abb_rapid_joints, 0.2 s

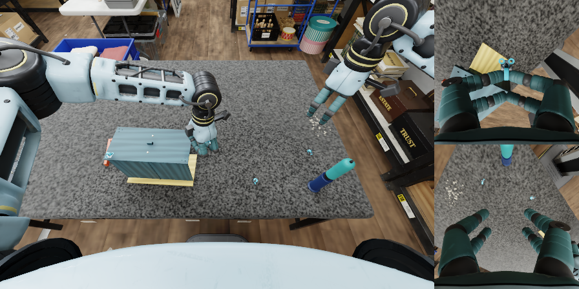R joints 87 64 -74 107 -87 103 88, 452 -291 1099, 0 0 -100, -71 71 0, 56, tips 18 -36 131, 19 36 131, -19 36 131, -19 -36 131. L joints 98 20 -111 99 -82 78 -70, 412 51 962, -8 11 -99, -84 -55 1, 3, tips 18 9 109, 19 -10 109, -19 -6 108, -19 6 108. Torso joints 763. Base. Head 0 58. Camera 123 -2 1449, 53 0 -85, 0 -100 0
T_ROB_R: MoveAbsJ [86.9,64.3,-74.1,107.2,-87.3,102.8,88.0], vmax, fine, tool0;
T_ROB_R: g_MoveTo 55.9;
T_ROB_R: Set_thumb [18.3,-36.0,131.3];
T_ROB_R: Set_index [18.6,36.1,131.2];
T_ROB_R: Set_middle [-18.6,36.1,131.1];
T_ROB_R: Set_ring [-18.6,-36.1,131.3];
T_ROB_L: MoveAbsJ [98.0,19.7,-110.9,99.4,-82.3,77.8,-70.2], vmax, fine, tool0;
T_ROB_L: g_MoveTo 2.6;
T_ROB_L: Set_thumb [18.5,9.0,108.8];
T_ROB_L: Set_index [18.6,-9.8,108.8];
T_ROB_L: Set_middle [-18.6,-6.1,107.6];
T_ROB_L: Set_ring [-18.6,6.0,107.5];
Set_torso [763.3];
Set_base [0.0,0.0,0.0];
Set_head [0.1,58.0];

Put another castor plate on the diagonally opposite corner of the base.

T_ROB_R: g_MoveTo 56.4;
T_ROB_R: Set_thumb [18.2,-36.3,131.2];
T_ROB_R: Set_index [18.6,36.4,131.2];
T_ROB_R: Set_middle [-18.6,36.6,131.3];
T_ROB_R: Set_ring [-18.6,-36.4,131.3];
T_ROB_L: MoveAbsJ [100.0,26.5,-111.2,97.7,-84.7,80.3,-101.6], vmax, fine, tool0;
T_ROB_L: g_MoveTo 0.0;
T_ROB_L: Set_thumb [18.4,5.4,106.4];
T_ROB_L: Set_index [18.6,-4.1,105.3];
T_ROB_L: Set_middle [-18.6,-3.0,105.3];
T_ROB_L: Set_ring [-18.6,2.9,105.3];
Set_base [0.0,0.1,0.0];
